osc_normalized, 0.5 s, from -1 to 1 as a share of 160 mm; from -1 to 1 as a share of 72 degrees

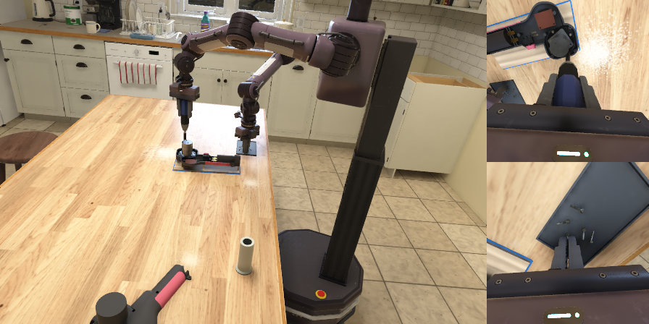R 415 -12 15, 0 0 -100, -47 -88 0, 2. L 633 171 206, 0 -5 -100, 100 7 0, 32. Base. Camera -20 1324 725, 27 -83 -48, -93 -36 9

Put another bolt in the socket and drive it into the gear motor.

[0.000, 0.000, 0.000, 0.000, 0.000, 0.000, 1.00, -0.006, -0.001, -0.079, 0.000, 0.000, 0.000, 1.00, 0.000, 0.000, 0.000]
